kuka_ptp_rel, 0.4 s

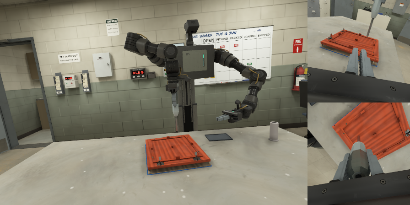R joints 106 44 -120 117 -67 2 98, 464 -310 275, 1 1 -100, 89 -46 1, 34. L joints 57 19 -125 73 38 26 -112, 491 -41 147, 11 -99 -7, -99 -11 0, 6. Torso joints 851. Base. Camera 1255 -586 428, -97 18 -16, 20 98 -9

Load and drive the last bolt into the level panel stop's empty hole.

R: PTP_REL {A1 1.88, A2 12.78, A3 -4.09, A4 -1.37, A5 -0.64, A6 -1.24, A7 -14.26}
R: GRIP(24.1)
L: PTP_REL {A1 0.30, A2 0.65, A3 -0.18, A4 0.91, A5 0.03, A6 -0.09, A7 -0.25}
L: GRIP(7.8)
